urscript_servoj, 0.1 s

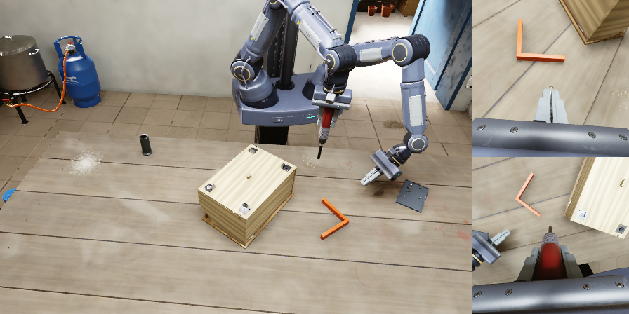R joints -56 42 -42 82 9 73 42, 469 -20 366, 0 1 -100, -42 -91 -1, 32. L joints 4 59 -21 88 54 53 51, 515 167 101, 6 -67 -74, -95 -26 16, 2. Torso joints 590. Base. Camera 1309 -475 1033, -73 14 -67, 18 98 1
servoj([-0.9859, 0.7249, -0.7384, 1.4241, 0.1529, 1.2768, 0.7344]) # right
rq_move(182) # right
servoj([0.0776, 1.0257, -0.3691, 1.5345, 0.9394, 0.9316, 0.8932]) # left
rq_move(251) # left
set_torso([0.590])
set_base([0.000, 0.000, 0.0000])

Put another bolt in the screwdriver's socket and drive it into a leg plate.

servoj([-0.9866, 0.7240, -0.7388, 1.4223, 0.1523, 1.2792, 0.7349]) # right
rq_move(205) # right
servoj([0.1320, 1.0344, -0.2413, 1.6072, 1.0627, 0.9659, 0.7071]) # left
rq_move(255) # left
